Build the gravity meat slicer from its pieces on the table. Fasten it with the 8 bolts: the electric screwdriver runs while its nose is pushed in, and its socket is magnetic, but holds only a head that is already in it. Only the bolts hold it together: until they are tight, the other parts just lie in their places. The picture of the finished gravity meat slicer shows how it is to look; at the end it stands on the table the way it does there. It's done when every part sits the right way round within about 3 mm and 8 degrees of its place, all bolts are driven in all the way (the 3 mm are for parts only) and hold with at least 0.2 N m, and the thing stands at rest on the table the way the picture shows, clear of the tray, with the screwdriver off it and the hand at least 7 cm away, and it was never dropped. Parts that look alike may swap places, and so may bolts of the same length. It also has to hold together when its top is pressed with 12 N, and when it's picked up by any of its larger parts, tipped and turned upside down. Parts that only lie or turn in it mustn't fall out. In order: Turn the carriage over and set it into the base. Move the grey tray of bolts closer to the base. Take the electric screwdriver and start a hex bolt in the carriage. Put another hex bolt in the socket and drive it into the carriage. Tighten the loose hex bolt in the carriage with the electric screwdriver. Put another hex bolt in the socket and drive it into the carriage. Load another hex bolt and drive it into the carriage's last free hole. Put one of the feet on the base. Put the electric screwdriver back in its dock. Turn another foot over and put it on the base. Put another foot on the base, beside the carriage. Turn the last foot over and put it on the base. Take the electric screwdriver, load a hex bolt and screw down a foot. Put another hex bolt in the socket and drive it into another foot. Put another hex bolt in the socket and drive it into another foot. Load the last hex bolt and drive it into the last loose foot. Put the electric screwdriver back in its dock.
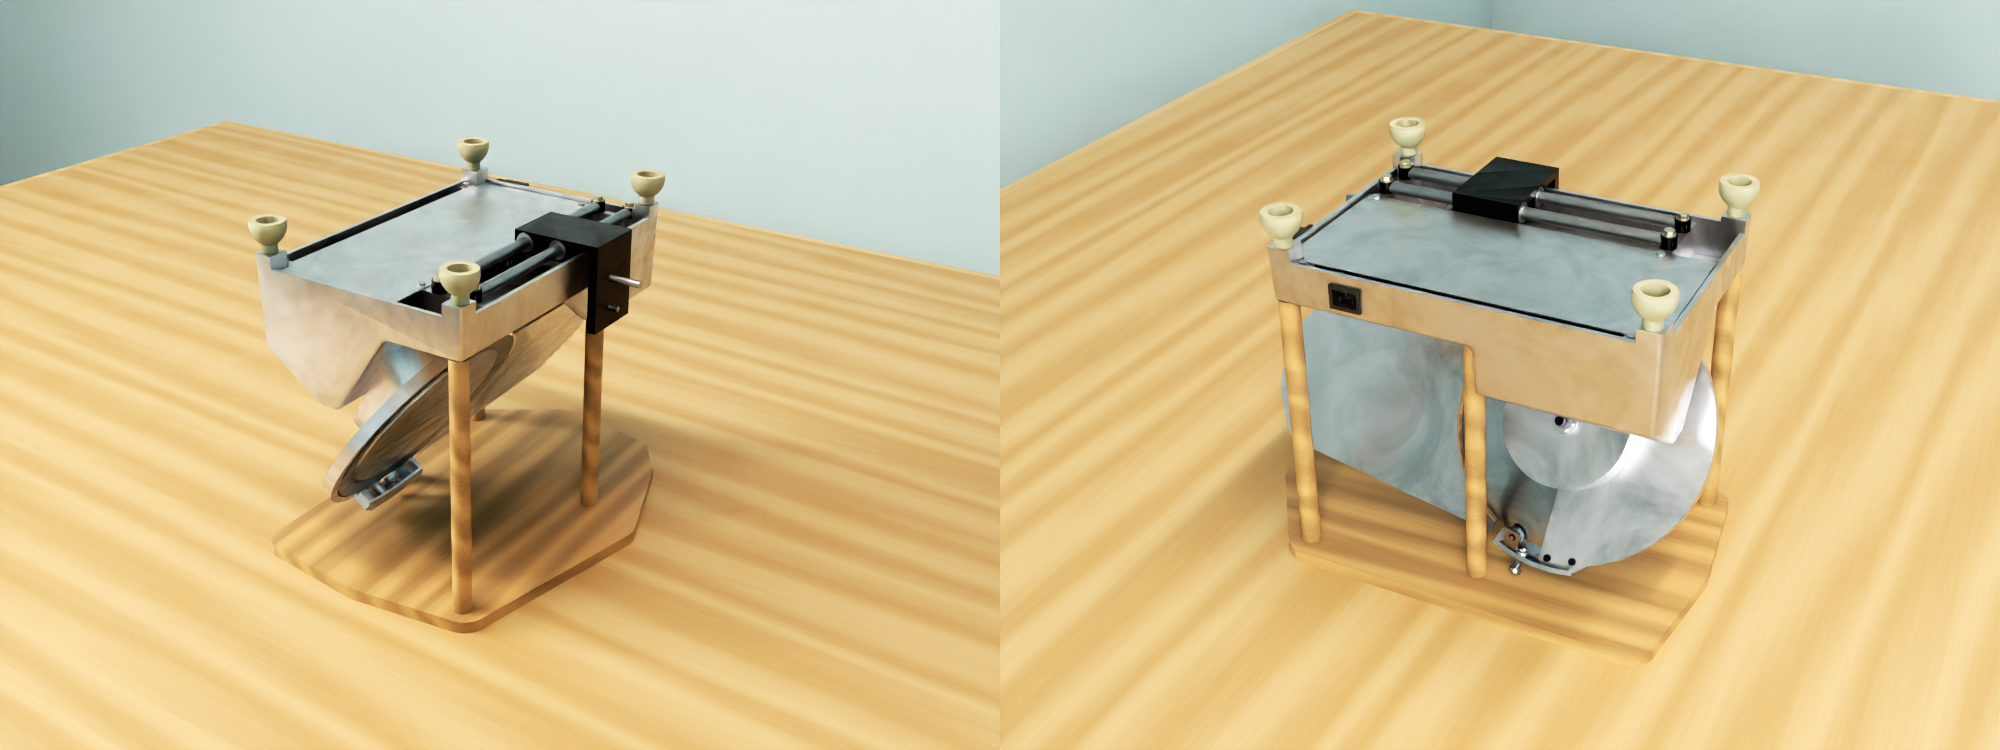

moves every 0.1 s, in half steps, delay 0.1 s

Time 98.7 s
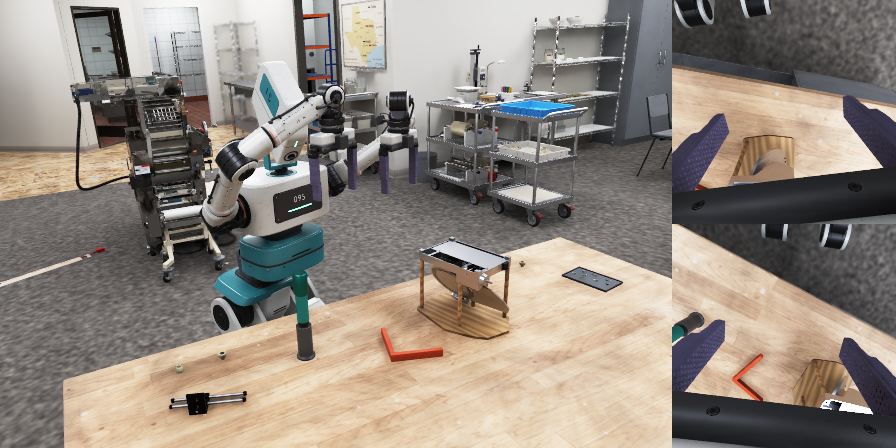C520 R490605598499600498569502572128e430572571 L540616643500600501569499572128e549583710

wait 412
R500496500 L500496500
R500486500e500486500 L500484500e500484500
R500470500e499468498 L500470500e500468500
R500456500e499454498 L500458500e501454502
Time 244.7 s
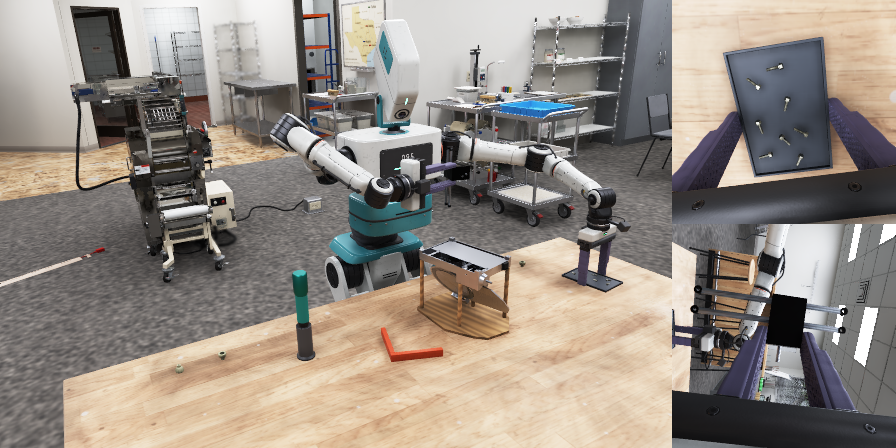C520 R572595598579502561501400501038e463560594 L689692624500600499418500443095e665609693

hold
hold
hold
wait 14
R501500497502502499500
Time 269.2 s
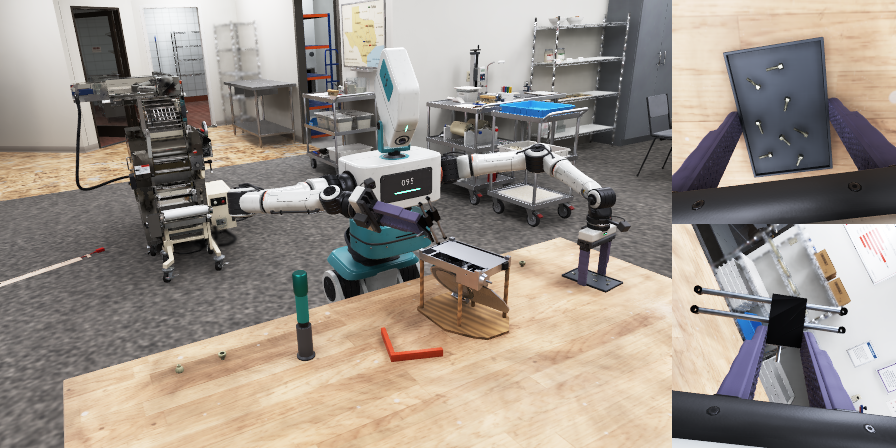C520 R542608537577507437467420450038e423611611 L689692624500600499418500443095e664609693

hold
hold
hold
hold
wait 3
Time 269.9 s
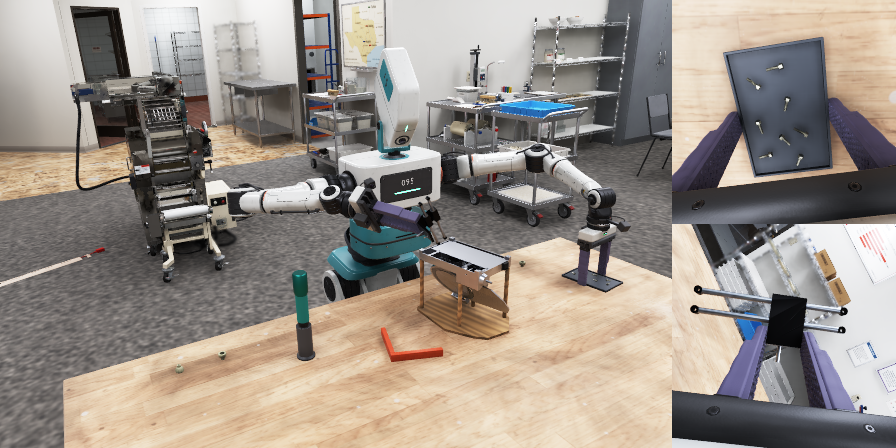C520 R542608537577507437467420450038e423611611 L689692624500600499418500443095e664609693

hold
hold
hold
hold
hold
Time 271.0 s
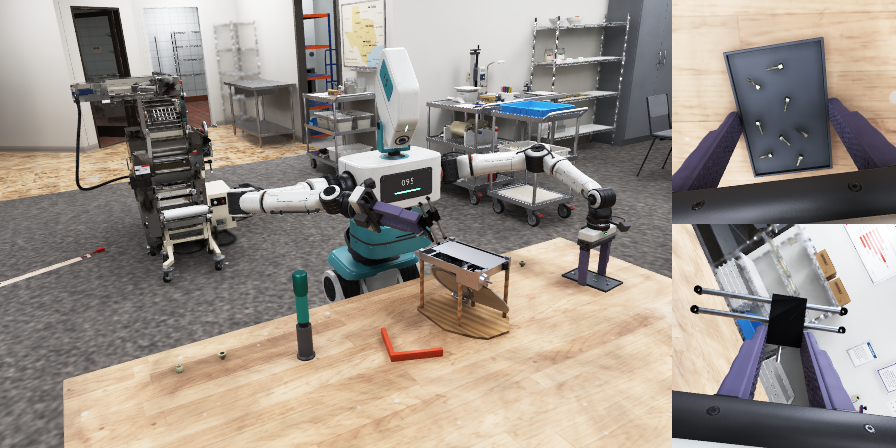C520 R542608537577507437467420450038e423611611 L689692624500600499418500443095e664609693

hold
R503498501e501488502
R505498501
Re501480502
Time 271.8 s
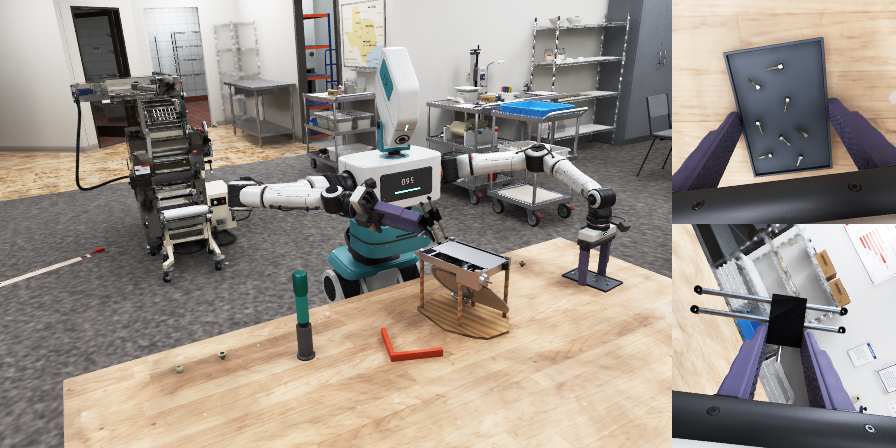C520 R543608537577507437467420450038e423606611 L689692624500600499418500443095e664609693

hold
hold
R498500501
hold
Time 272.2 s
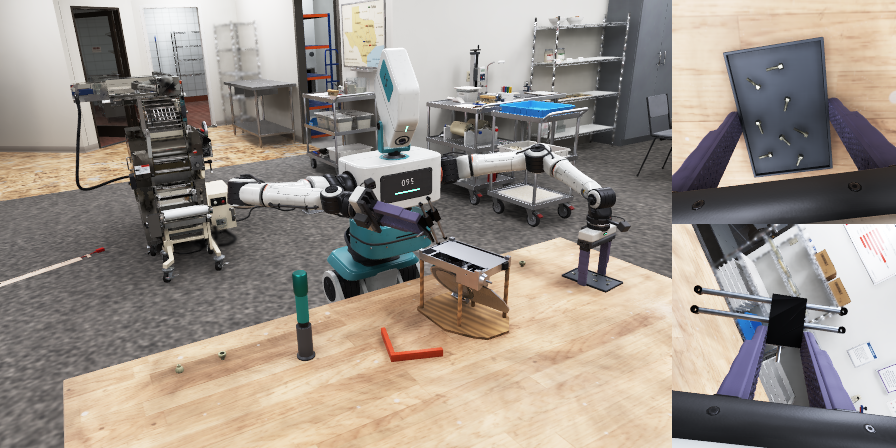C520 R542608536577508437467420450038e423605612 L689692624500600499418500443095e664609693

hold
hold
hold
hold
R500498500
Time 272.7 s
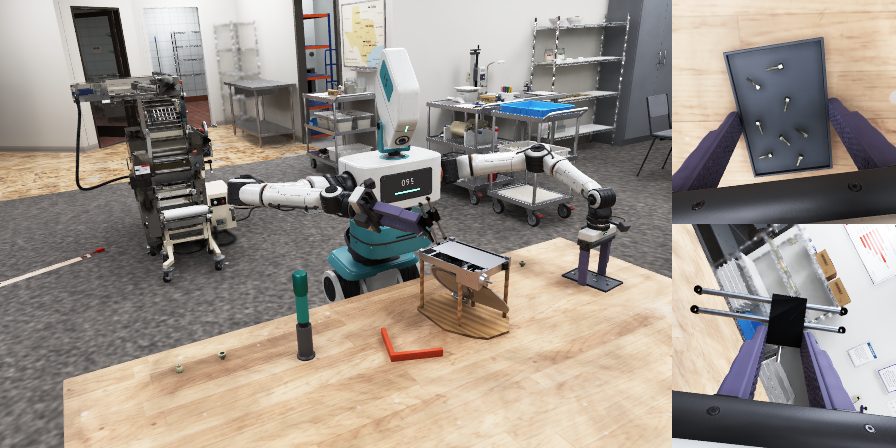C520 R542608536577508437467420450038e423605612 L689692624500600499418500443095e664609693

hold
hold
hold
hold
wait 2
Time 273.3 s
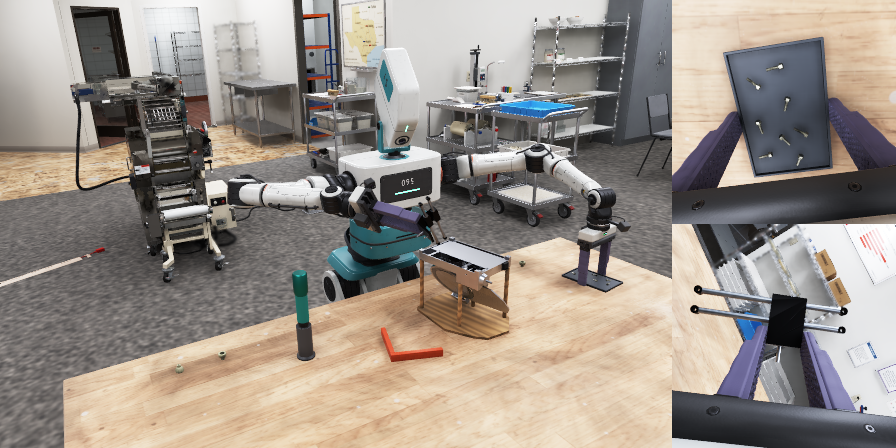C520 R542608536577508437467420450038e423605612 L689692624500600499418500443095e664609693

R497498499
R495498499
R492498498500502500500
R490496495500504500500
R487496494e495496508
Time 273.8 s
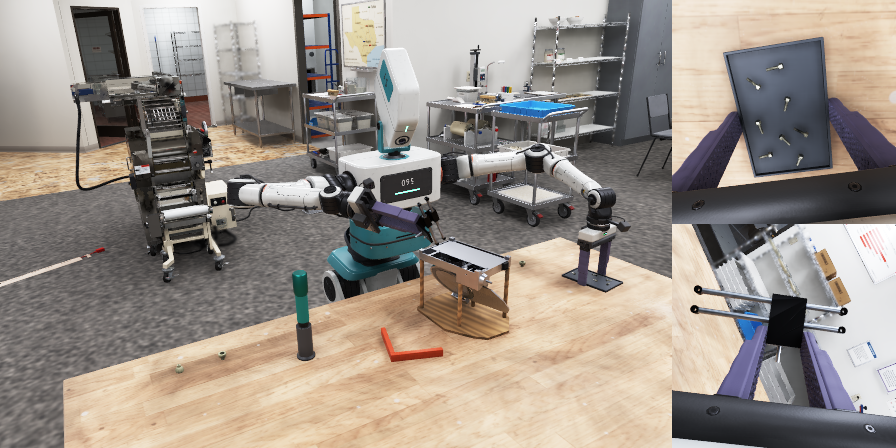C520 R541608536577508437467420450038e422605613 L689692624500600499418500443095e664609693

R481496493499504498500
R479496492499506498500e492502510
R478498490500506500500
R475496490500506500500
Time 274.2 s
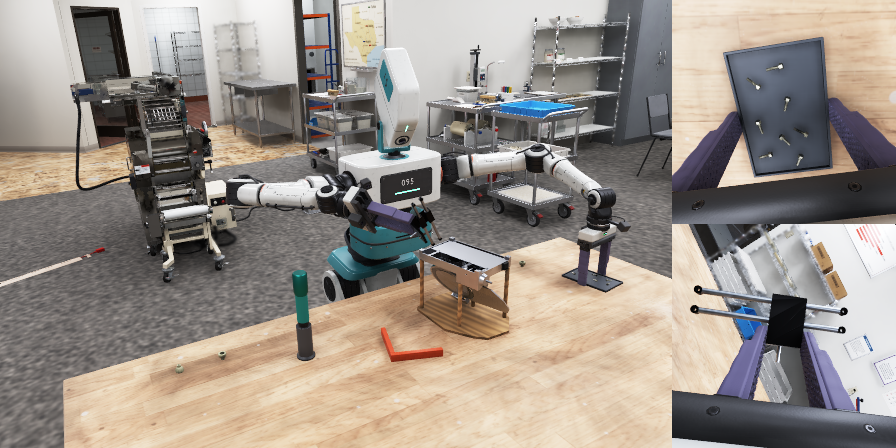C520 R537607534575507434465420451038e421605614 L689692624500600499418500443095e664609693

R472498489500506500500e491504512
R472498489500506500500
R472496489500508500500e492504514
R470500490500508500500
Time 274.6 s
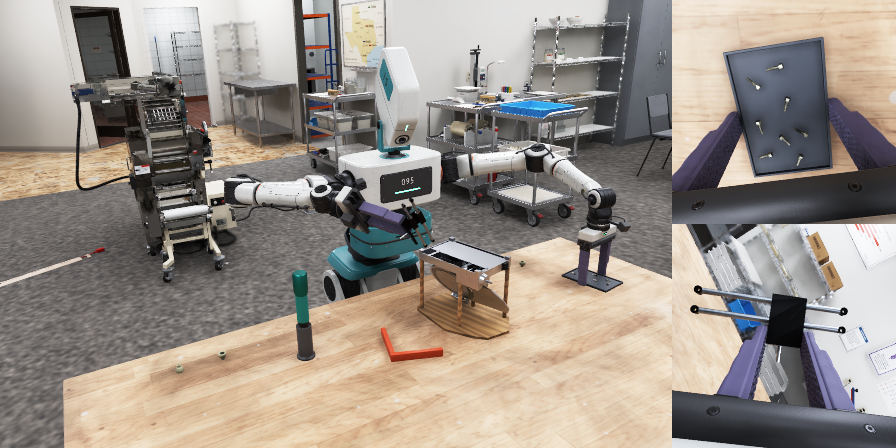C520 R533607532572508431463420452038e419605617 L689692624500600499418500443095e664609693

R470500490499506498500e489508513
R470500490499506498500e489518509
R477502493500506500500e492540502
R488506496e497550495
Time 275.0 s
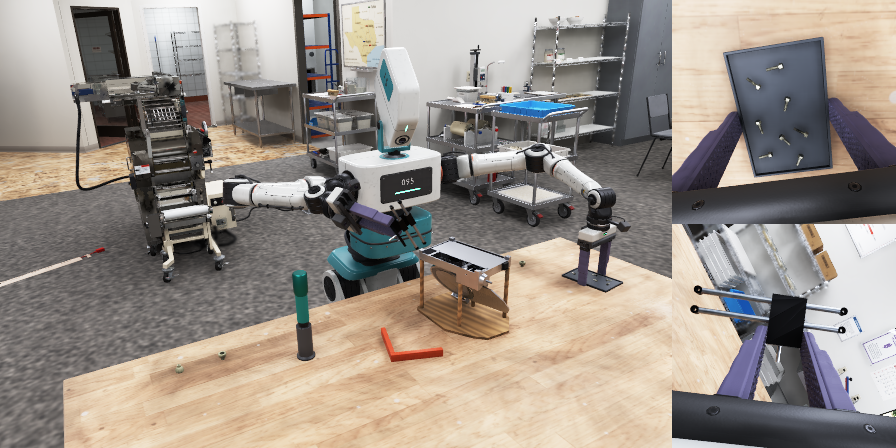C520 R526607530569507428461420455038e417608620 L689692624500600499418500443095e664609693

Re499542494
R500500500e500530493
R503502501 L500500500500500500500
R508500502499498498500
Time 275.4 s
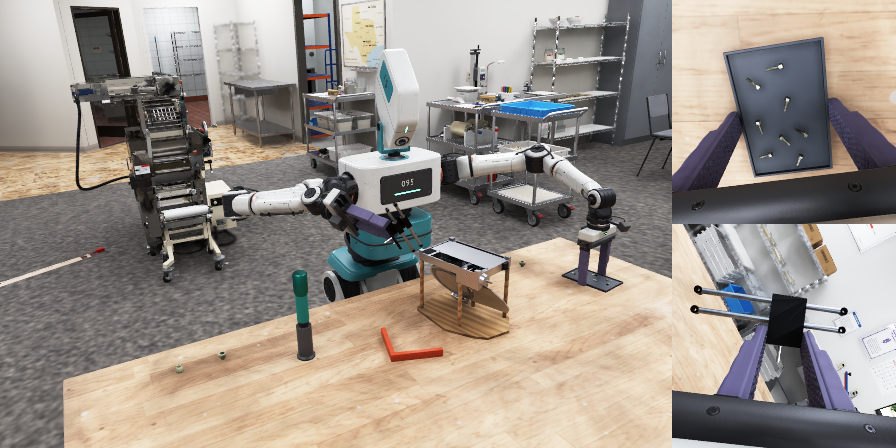C520 R524608529567508426460420455038e417616619 L689692624500600499418500443095e664609693

R511502503e505512492
R514502503500496500500
R516502504500496500500e505510490
R518500506499496498500e506502491 Le500502500
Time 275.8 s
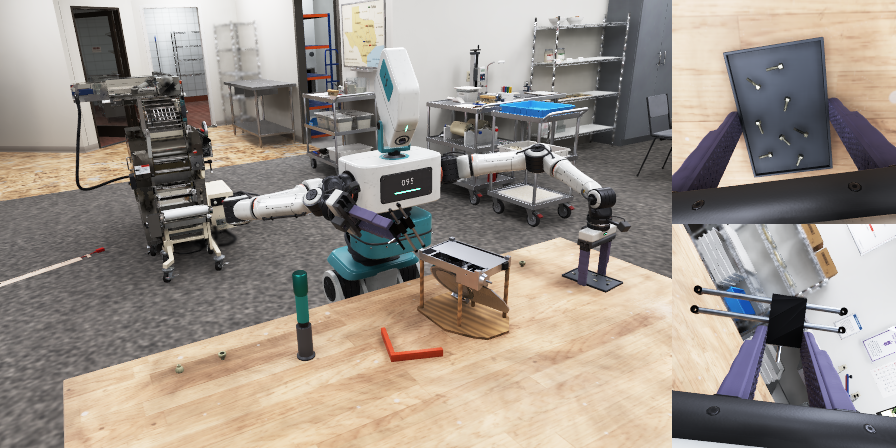C520 R526608529568507427460420455038e418620617 L689692624500600499418500443095e664609693

R522500510500494500500e507502489
R525498510500494500500e509506488
R524500509500494500500e509500488 Le498504501
R524498509499494498500
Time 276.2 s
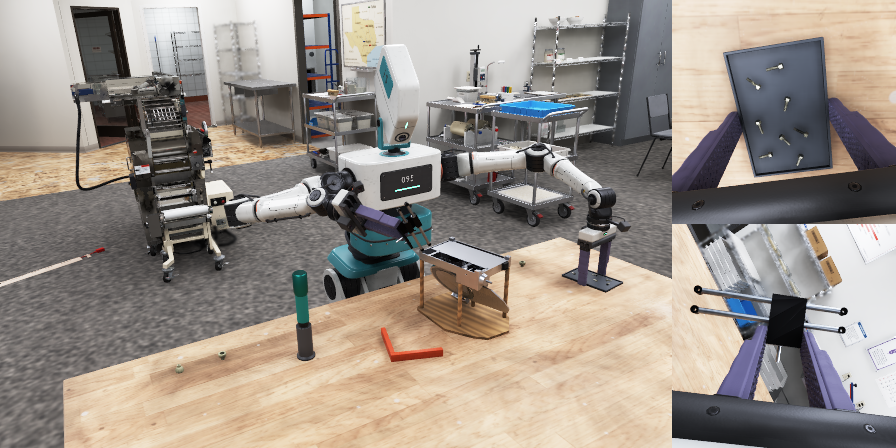C520 R531609531571508430463420453038e419621614 L689692624500600499418500443095e665608693

R525492510499494498500e509496488
R525494510500494500500
R522496510500494500500e507492489
R520498509500496500500 Le498508501
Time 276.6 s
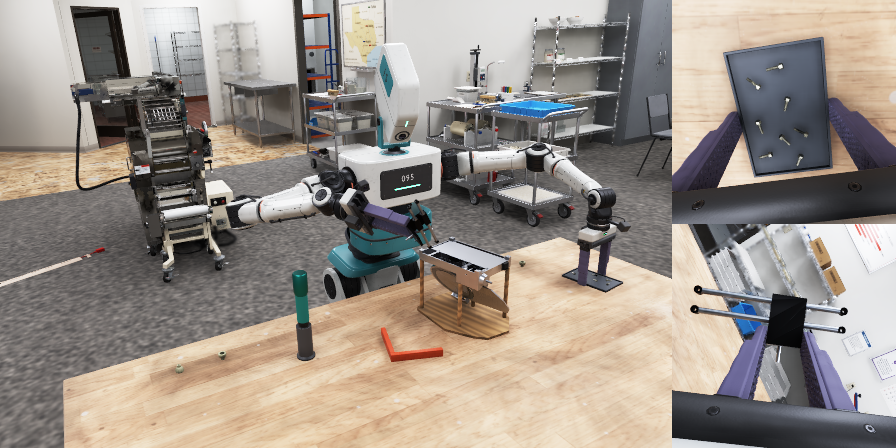C520 R536608534574507433465420451038e421621612 L689692624500600499418500443095e665608693

R518496510499496498500e505492492
R517498508499496498500 Le498504501
R512492509e502482496
R510502505500498500500 Le498508501
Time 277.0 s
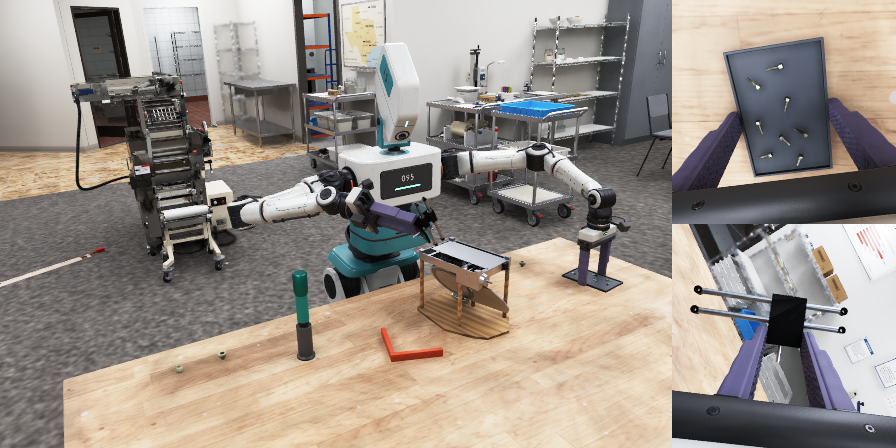C520 R540607535576507436466420451038e423621610 L689692624500600499418500443095e665608693

R508494505e502484499
R507502503502498499500 Le498506501
R504494502500498500500e500488500
Le498506501
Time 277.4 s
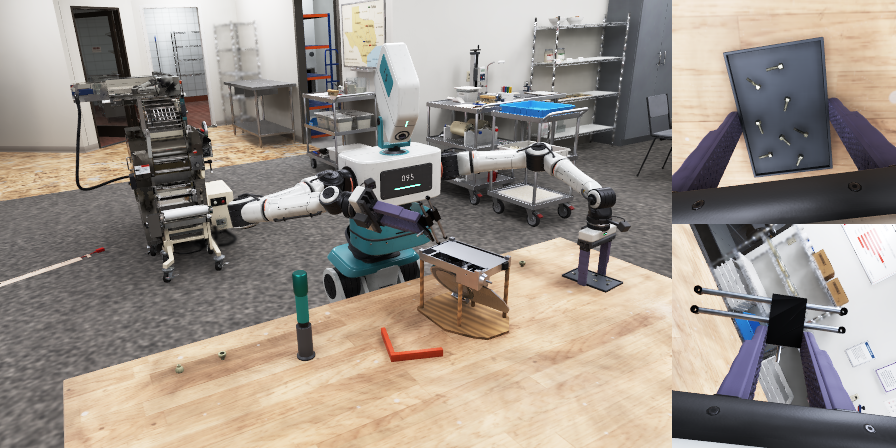C520 R542607536577507437466420450038e423619609 L689692624500600499418500443095e665608693

Re498490501
Le497506499
Re498492501
Le498506501
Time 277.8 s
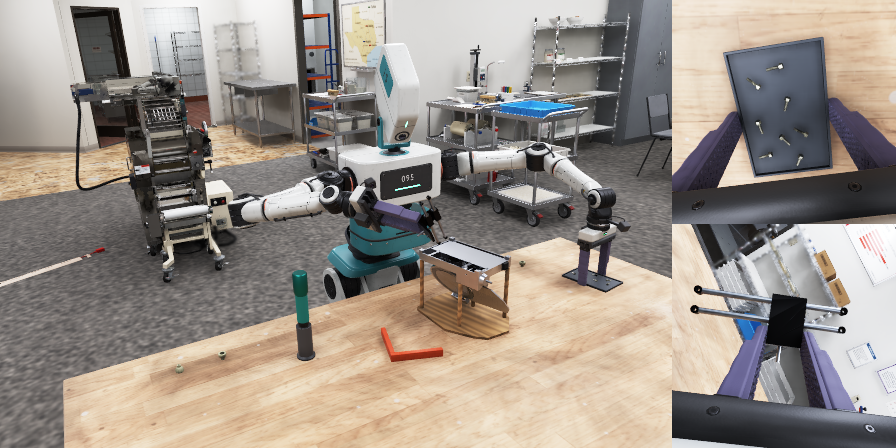C520 R542607537577507437467420450038e423619609 L689692624500600499418500443095e665608693

hold
hold
hold
hold
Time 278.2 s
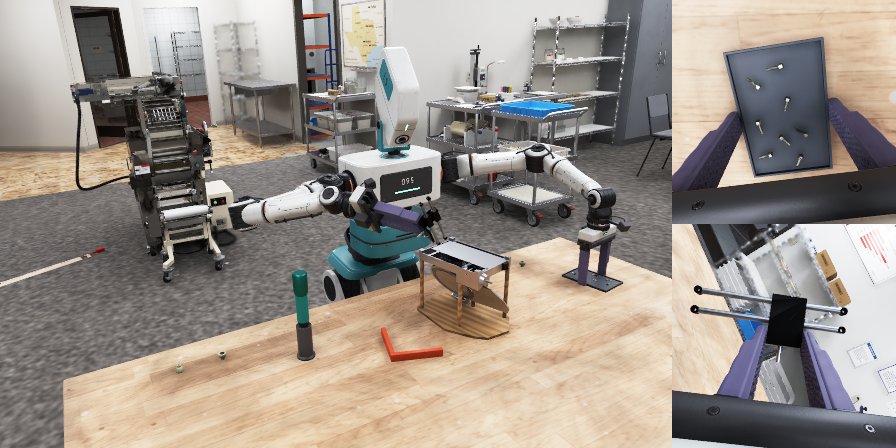C520 R542608536577508437467420450038e424620609 L689692624500600499418500443095e665609693

hold
hold
hold
hold
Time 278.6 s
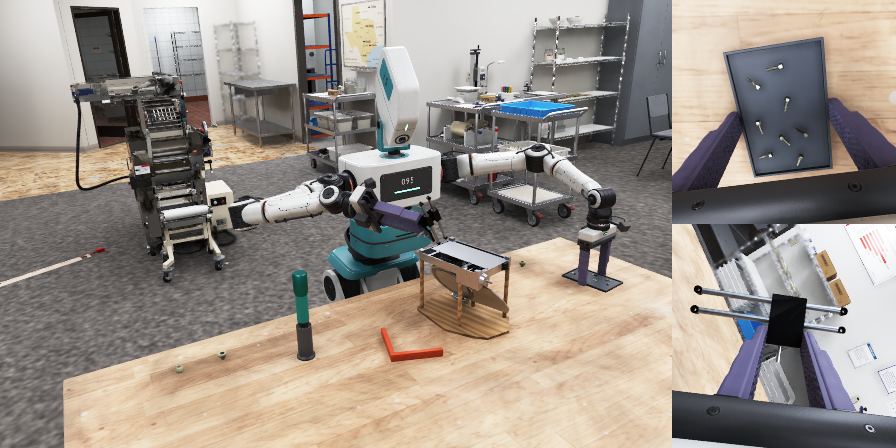C520 R542608537577507437467420450038e424620609 L689692624500600499418500443095e665609693

hold
hold
hold
hold
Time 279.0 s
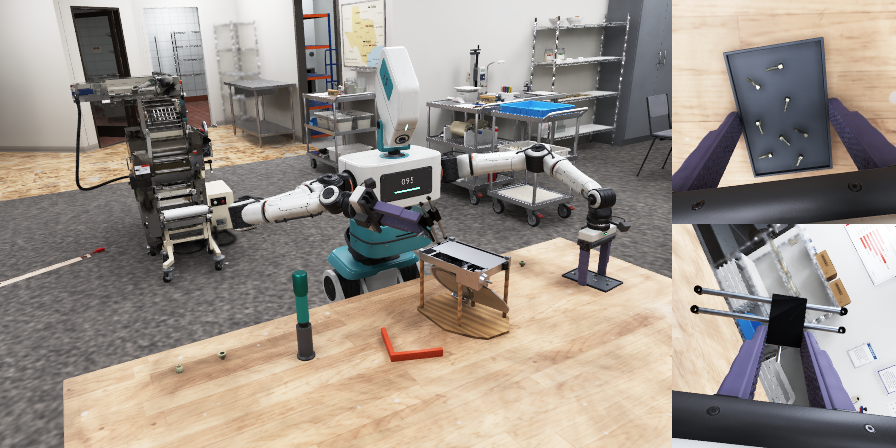C520 R542608537577508437467420450038e423620609 L689692624500600499418500443095e665609693

hold
hold
hold
hold
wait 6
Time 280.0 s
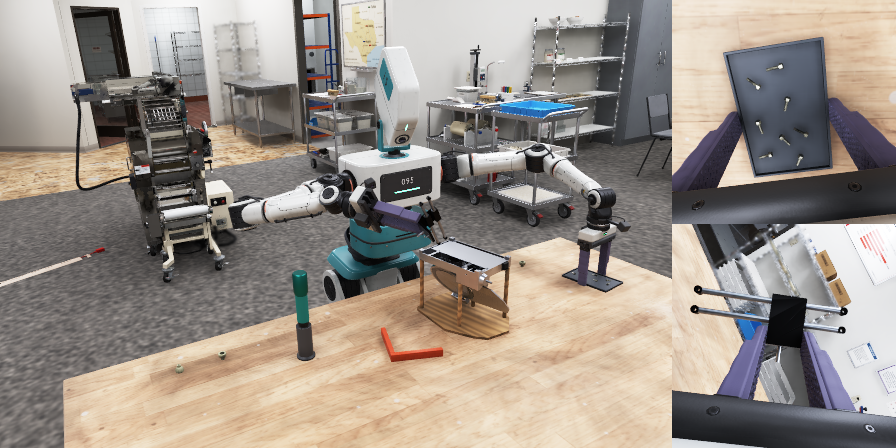C520 R542608537577508437467420450038e423620609 L689692624500600499418500443095e665609693

hold
hold
hold
hold
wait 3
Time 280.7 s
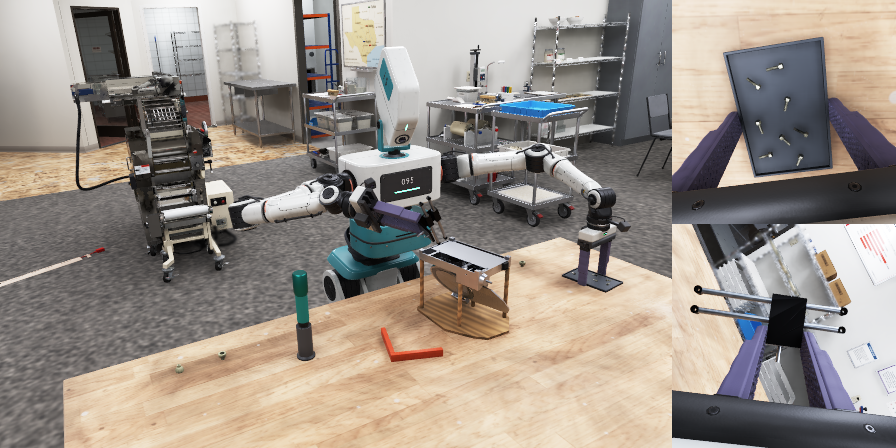C520 R542608537577508437467420450038e423620609 L689692624500600499418500443095e665609693

hold
hold
hold
hold
hold
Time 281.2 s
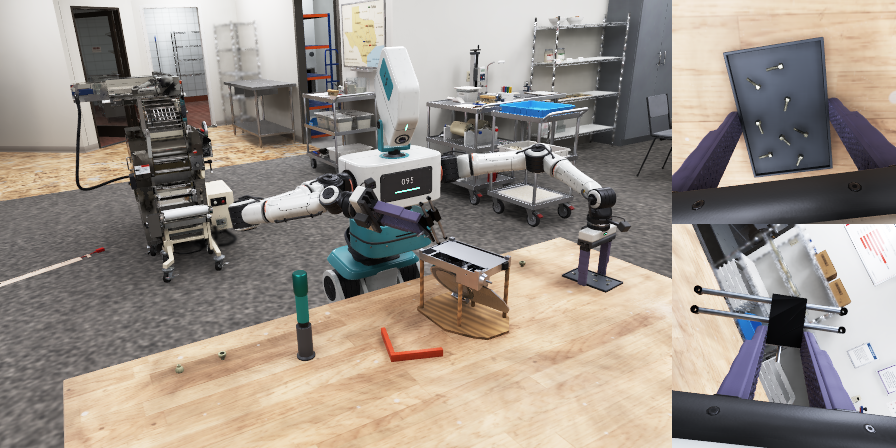C520 R542608537577508437467420450038e423620609 L689692624500600499418500443095e665609693

hold
hold
hold
hold
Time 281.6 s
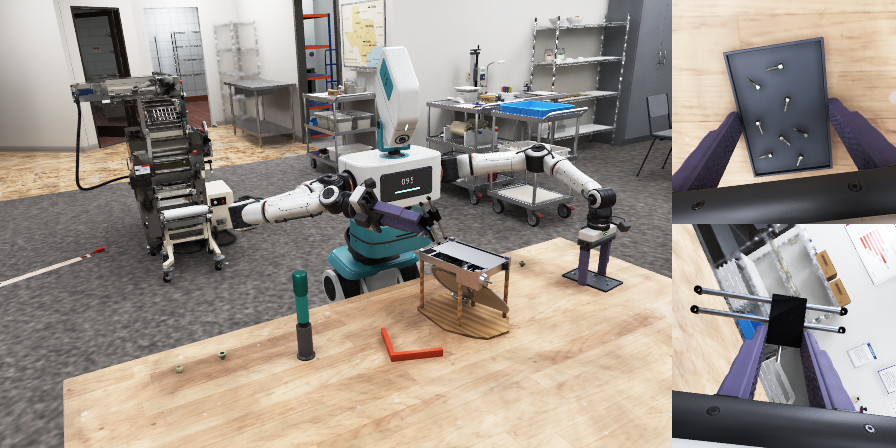C520 R542608537577508437467420450038e423620609 L689692624500600499418500443095e665609693

hold
hold
hold
hold
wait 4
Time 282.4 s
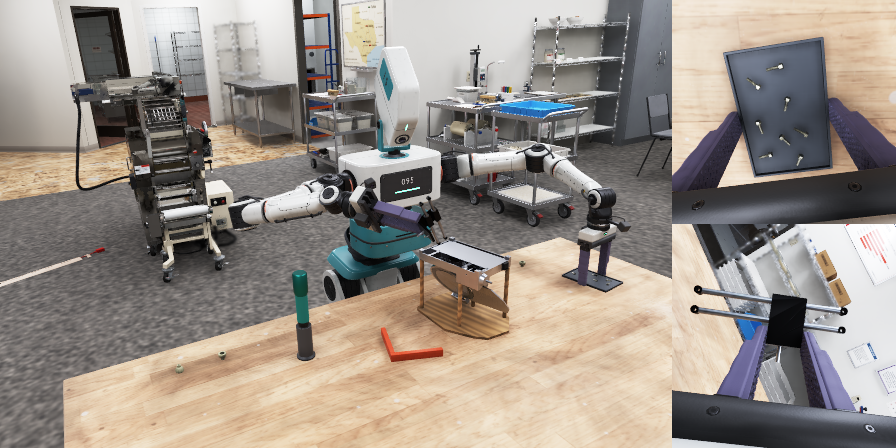C520 R542608537577508437467420450038e423620609 L689692624500600499418500443095e665609693

hold
hold
hold
hold
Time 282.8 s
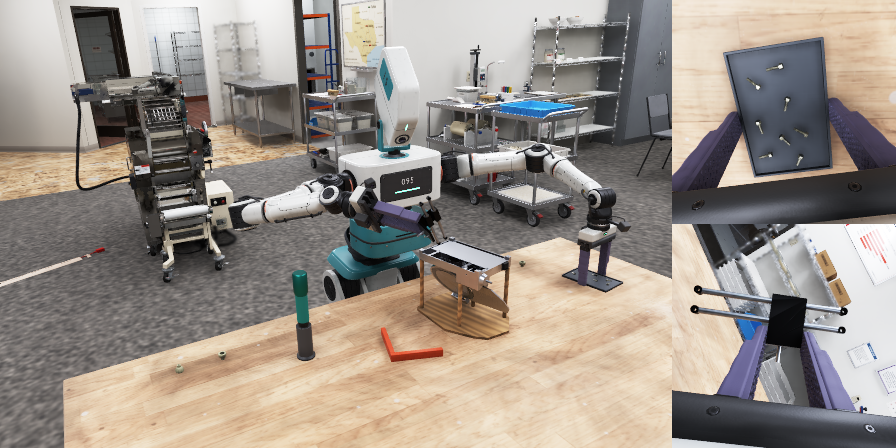C520 R542608537577508437467420450038e423620609 L689692624500600499418500443095e665609693

hold
hold
hold
hold
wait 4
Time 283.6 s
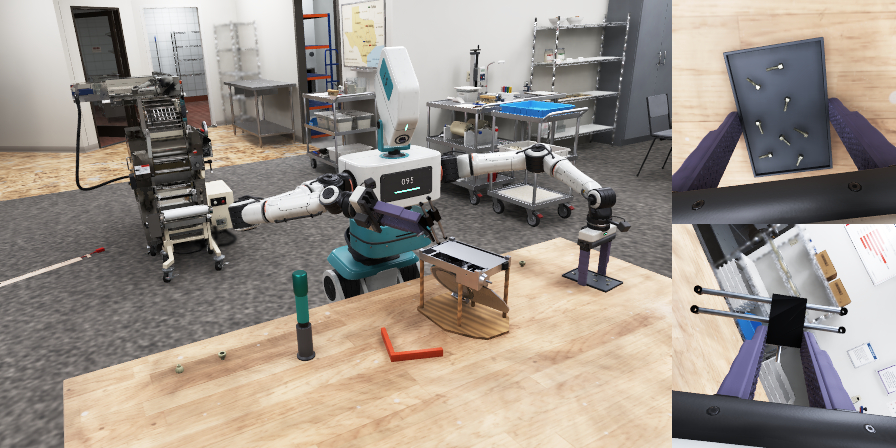C520 R542608537577508437467420450038e423620609 L689692624500600499418500443095e665609693

hold
hold
hold
hold
hold
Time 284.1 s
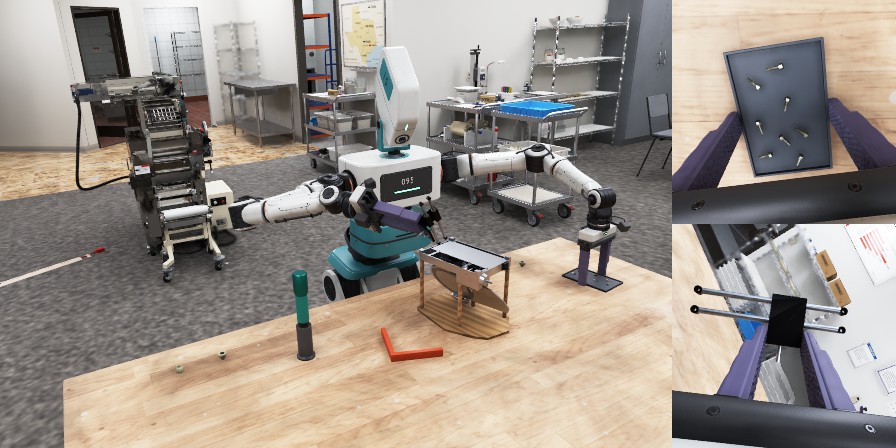C520 R542608537577508437467420450038e423620609 L689692624500600499418500443095e665609693

hold
hold
hold
hold
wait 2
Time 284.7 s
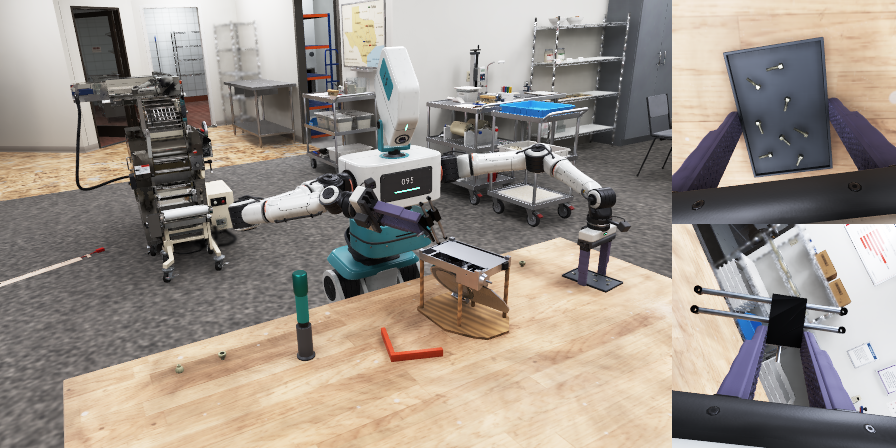C520 R542608537577508437467420450038e423620609 L689692624500600499418500443095e665609693

hold
hold
hold
hold
hold
